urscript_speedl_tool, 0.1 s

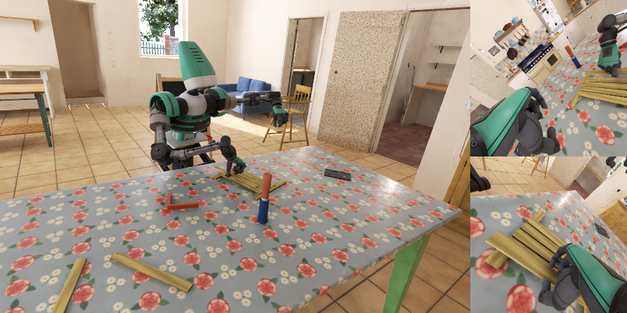R 26 620 1229, -7 100 -6, 66 9 74, 15, tips 17 26 106, 17 67 108, 7 45 62, -10 43 55, -22 42 51. L 270 416 1473, 5 96 -26, -21 27 94, 25, tips 16 -19 106, 17 -74 107, 6 -43 74, -10 -40 66, -21 -39 60. Base. Camera 1424, 2 38 92, 100 -6 0

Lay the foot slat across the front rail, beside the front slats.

speedl(in_tool([-0.020, 0.217, -0.029, 0.21, 0.00, 0.00]), a=5) # right
rq_move(255) # right
set_thumb([0.000, 0.000, 0.000]) # right
set_index([0.000, 0.000, 0.000]) # right
set_middle([0.000, 0.000, 0.000]) # right
set_ring([0.000, 0.000, 0.000]) # right
set_little([0.000, 0.000, 0.000]) # right
speedl(in_tool([0.000, 0.000, 0.000, 0.00, 0.00, 0.00]), a=5) # left
rq_move(190) # left
set_thumb([0.000, 0.000, 0.000]) # left
set_index([0.000, 0.000, 0.000]) # left
set_middle([0.000, 0.000, 0.000]) # left
set_ring([0.000, 0.000, 0.000]) # left
set_little([0.000, 0.000, 0.000]) # left
set_base([0.000, 0.000, 0.00])
